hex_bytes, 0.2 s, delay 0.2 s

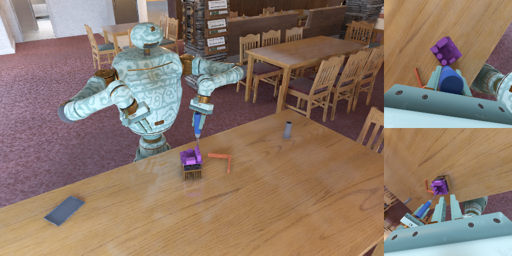R -198 574 938, 37 90 21, -91 40 -13, 13. L 14 673 1135, -22 94 -27, -77 0 64, 32. Base. Camera 930, -1 52 85, 100 2 0

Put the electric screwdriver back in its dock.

800800800800800800E268417FE750800800800FFC800800800
